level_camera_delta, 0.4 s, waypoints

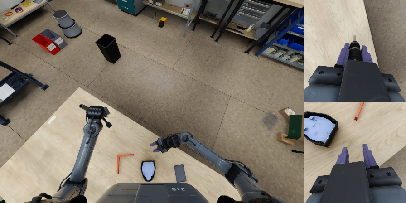R 8 865 -48, -68 69 -23, -53 -25 81, 40. L -346 706 177, -27 94 20, 84 13 52, 31. Base. Head 0 69. Camera 969, 0 93 36, 100 0 0

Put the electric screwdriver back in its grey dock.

R500500500 L362490567501484491469
